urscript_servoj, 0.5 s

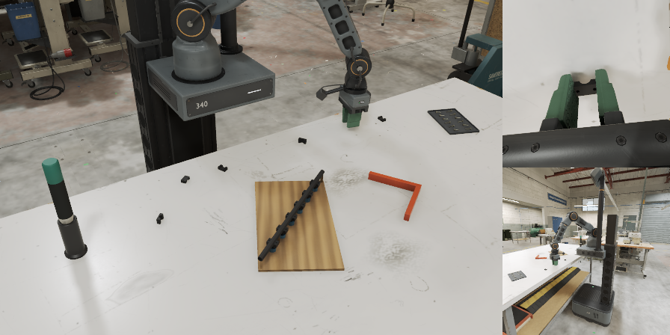R joints -55 53 99 0 28 -21, 324 380 22, 0 0 -100, -97 24 0, 23. Torso joints 525. Base. Camera 1289 -524 732, -72 41 -57, 50 87 -1
servoj([-0.9641, 0.9249, 1.7216, 0.0033, 0.4919, -0.3696])
rq_move(193)
set_torso([0.525])
set_base([0.000, 0.000, 0.0000])

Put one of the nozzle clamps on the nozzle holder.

servoj([-0.9648, 0.8901, 1.7352, 0.0024, 0.5150, -0.3680])
rq_move(255)
set_base([0.000, 0.000, 0.0002])
